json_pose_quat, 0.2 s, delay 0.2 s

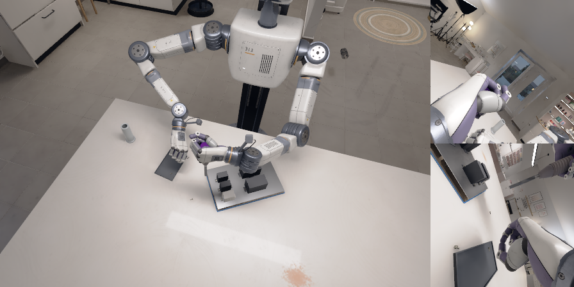R 565 -238 826, 53 -21 -82, 71 64 29, 0, tips 18 41 106, 19 53 107, 6 44 67, -10 41 59, -21 40 54. L 589 -138 1094, -49 -87 2, -86 47 -19, 0, tips 37 -65 102, 20 -36 71, 5 -34 71, -8 -29 69, -21 -28 68. Base. Camera 1045 81 1784, -54 -16 -83, -30 95 2
{"right": {"position": [0.565, -0.238, 0.826], "rotation": [0.296, 0.422, 0.857, 0.023], "gripper": 0.000, "thumb": [0.018, 0.041, 0.106], "index": [0.019, 0.053, 0.107], "middle": [0.006, 0.044, 0.067], "ring": [-0.010, 0.041, 0.059], "little": [-0.021, 0.040, 0.054]}, "left": {"position": [0.589, -0.138, 1.094], "rotation": [0.578, 0.294, -0.634, 0.421], "gripper": 0.000, "thumb": [0.037, -0.065, 0.102], "index": [0.020, -0.036, 0.071], "middle": [0.005, -0.034, 0.071], "ring": [-0.008, -0.029, 0.069], "little": [-0.021, -0.028, 0.068]}, "base": [0.000, 0.000, 0.000]}

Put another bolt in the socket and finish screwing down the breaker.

{"right": {"position": [0.565, -0.219, 0.840], "rotation": [0.386, 0.307, 0.869, 0.042], "thumb": [0.018, 0.042, 0.106], "index": [0.020, 0.051, 0.106], "ring": [-0.010, 0.042, 0.058]}, "left": {"position": [0.588, -0.137, 1.094], "rotation": [0.576, 0.295, -0.637, 0.419], "thumb": [0.034, -0.070, 0.099], "index": [0.022, -0.043, 0.055], "middle": [0.005, -0.042, 0.055], "ring": [-0.010, -0.043, 0.050], "little": [-0.022, -0.040, 0.047]}}
